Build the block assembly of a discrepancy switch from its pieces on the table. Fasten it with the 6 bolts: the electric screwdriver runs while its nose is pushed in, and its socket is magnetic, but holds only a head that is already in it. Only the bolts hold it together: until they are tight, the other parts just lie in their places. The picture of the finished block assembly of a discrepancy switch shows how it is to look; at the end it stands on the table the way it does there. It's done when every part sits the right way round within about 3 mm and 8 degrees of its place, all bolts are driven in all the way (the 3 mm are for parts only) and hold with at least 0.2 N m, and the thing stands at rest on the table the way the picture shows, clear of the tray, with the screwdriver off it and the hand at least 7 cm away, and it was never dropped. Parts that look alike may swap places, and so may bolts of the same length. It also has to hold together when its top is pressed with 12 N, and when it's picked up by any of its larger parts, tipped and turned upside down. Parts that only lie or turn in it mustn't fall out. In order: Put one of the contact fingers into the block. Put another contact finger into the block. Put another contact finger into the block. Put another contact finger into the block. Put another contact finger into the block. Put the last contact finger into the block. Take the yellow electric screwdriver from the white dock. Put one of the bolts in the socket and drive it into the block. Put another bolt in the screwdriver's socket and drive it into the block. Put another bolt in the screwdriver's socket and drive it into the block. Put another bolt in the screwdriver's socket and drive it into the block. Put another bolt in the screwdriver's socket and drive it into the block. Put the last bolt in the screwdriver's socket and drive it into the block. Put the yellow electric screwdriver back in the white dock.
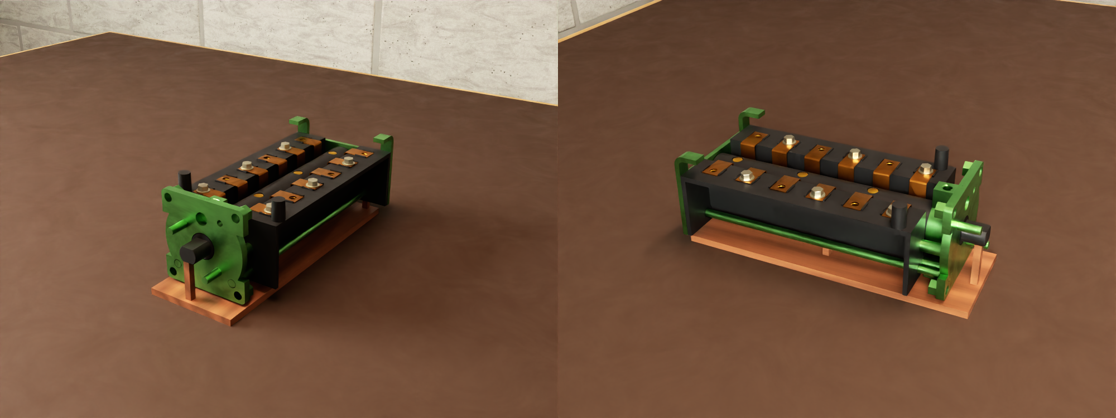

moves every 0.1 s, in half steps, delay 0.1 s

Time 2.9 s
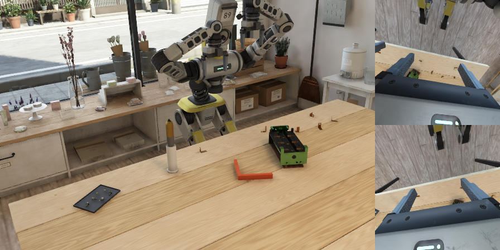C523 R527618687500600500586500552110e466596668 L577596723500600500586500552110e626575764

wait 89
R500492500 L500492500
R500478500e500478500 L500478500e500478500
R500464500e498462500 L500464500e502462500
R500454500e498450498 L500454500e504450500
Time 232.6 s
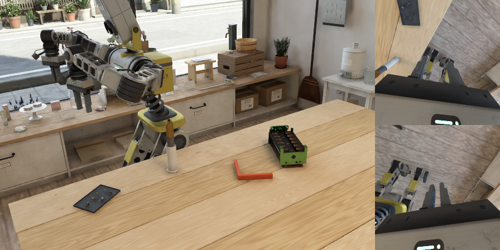C523 R334619688500600500412500548012e346583757 L394620584500600500423500564049e449586542

R499500490500498500500 L510500495500498500500 B499500513
R498500482500496500500 L515500492500496500500 B500500520
R498500478500494500500 L517500492500494500500 B501500526
R498500478500494500500 L517500492500494500500 B501500532
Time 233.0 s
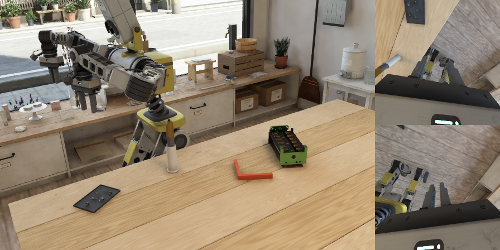C523 R333619680500600500409500542012e342582752 L400620581500600500419500559049e455587542

R498500478500494500500 L517500492500494500500 B500500539
R500500478500494500500 L519500492500494500500 B500500546
R500500478500494500500 L519500492500494500500 B500500551
R502500478500494500500 L517500494500494500500 B500500556
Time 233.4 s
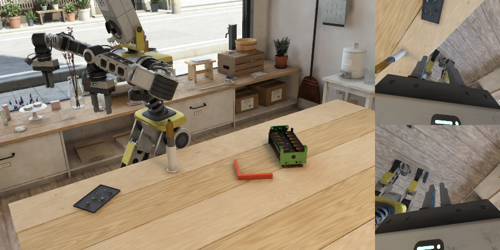C523 R333619662501600500403500526012e331580735 L416620575500600500410500544049e474587545

R502500480498494500500 L516500496500494500500 B500500561
R504500481 L516500498500496500500 B500500566
R504500483500496502500 L516500498500496500500 B500500570
R504500485500494502500 L514500500500496500500 B500500574
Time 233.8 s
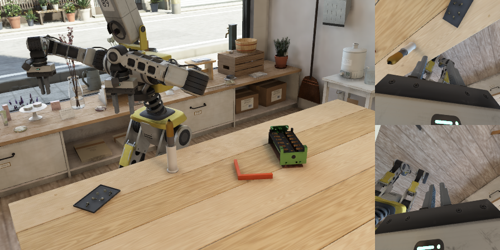C523 R337619637500600500400500503012e320579710 L438620572500600500403500522049e501588554

R505500487500496500500 L514500500500496500500 B500500577
R505500489500498500500 L512498501 B500500580
R505500491500498500500 L508498501500498500500 B500500582
R503500494 L506500501 B500500583
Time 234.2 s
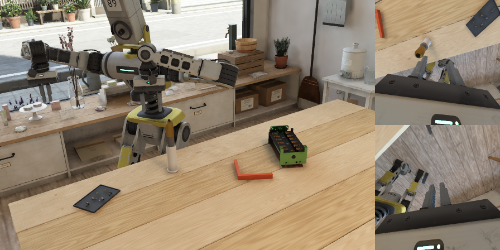C523 R349619611500600500403500477012e315578677 L463620575500600500400500496049e529589573

R504500496500498500500 L506500501500498500500 B500500584
R504500498 B500500584
R502500498 B500500584
B500500583
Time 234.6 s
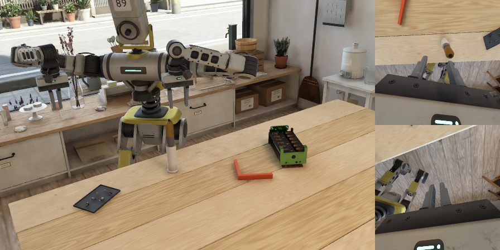C523 R368619589500600501412500452012e317578643 L488620584500600500405499470049e551589599

B500500582
R498500502 L498500498 B500500579
R494498505 L496500496 B500500577
R492498505500502498500 L494500497502502500500 B500500574
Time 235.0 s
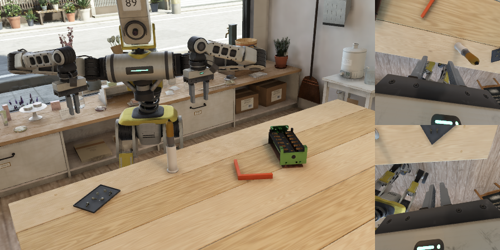C523 R387619575500600500425500434012e328578614 L505620596500600499413499450049e565589628

R492500505 L493500495 B500500571
R490500505500504500500 L495502492500502500500 B500500566
R488500503 L493500493500504500500 B500500562
R486500503498504500500 L491500491500504500500 B500500557
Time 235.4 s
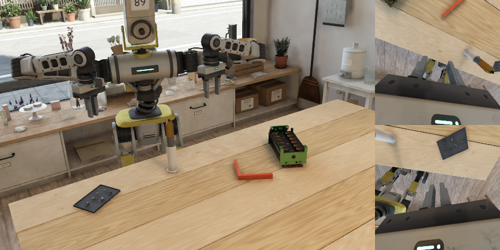C523 R409619566500600501441500419012e341578592 L520620611500600500427500432049e570589654

R484500504498504500500 L491500489500504500500 B500500552
R483500506500504500500 L491500487500504500500 B500500546
R480500504500506500500e483500514 L490500485500506500500 B500500540
R478500504500506500500 L490500483500506500500 B500500533
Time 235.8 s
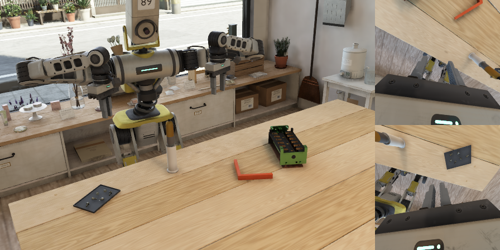C523 R421619563500600500451500413012e351579578 L526620621500600500435500424049e571588671

R478500504500506500500 L490500483500506500500 B500500526
R478502504500506500500 L490500483500506500500 B500500520
R478500502500506500500 L490500483500506500500 B500500514
R478500502500506500500 L490500481500506500500
